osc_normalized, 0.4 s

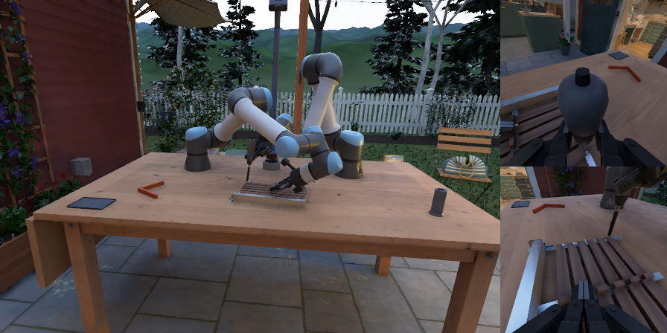R 441 32 47, -32 -78 -53, -93 38 0, 0. L 303 -86 149, 64 -56 -53, -60 -79 10, 29. Camera 1563 51 470, -95 -11 -28, -12 99 1

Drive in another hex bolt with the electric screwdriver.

[0.000, 0.000, 0.000, 0.000, 0.000, 0.000, 1.00, 0.088, 0.074, 0.001, -0.130, -0.004, 0.001, 1.00]
